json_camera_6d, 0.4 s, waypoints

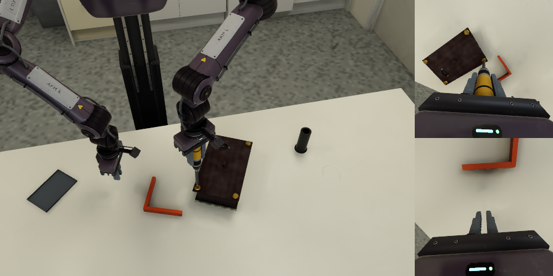R -305 124 1224, 0 64 77, -11 77 -63, 11. L -34 57 1060, 1 64 77, -78 49 -40, 30. Base. Camera 1100, -1 -64 -77
{"right": {"position": [-0.305, 0.124, 1.224], "rotation": [0.994, 0.080, -0.069, -0.106, 0.765, -0.635], "gripper": 0.011}, "left": {"position": [-0.034, 0.057, 1.060], "rotation": [0.632, 0.592, -0.501, -0.775, 0.489, -0.400], "gripper": 0.030}, "base": [0.000, 0.000, 0.000]}

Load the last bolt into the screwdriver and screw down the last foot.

{"right": {"position": [-0.305, 0.123, 1.224], "rotation": [0.994, 0.080, -0.069, -0.106, 0.765, -0.635], "gripper": 0.011}, "left": {"position": [-0.033, 0.059, 1.063], "rotation": [0.632, 0.592, -0.501, -0.775, 0.488, -0.401], "gripper": 0.000}, "base": [0.000, 0.000, 0.000]}
